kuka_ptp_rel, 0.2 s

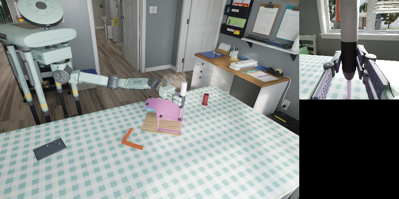R joints -42 76 56 55 74 24 46, 1086 143 260, 94 -35 3, -35 -94 -1, 30. Torso joints 573. Base. Camera 1407 -671 777, -46 72 -52, 83 56 3

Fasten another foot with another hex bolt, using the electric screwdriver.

PTP_REL {A1 0.36, A2 0.02, A3 -0.16, A4 -0.46, A5 -0.10, A6 0.02, A7 0.32}
GRIP(0.0)
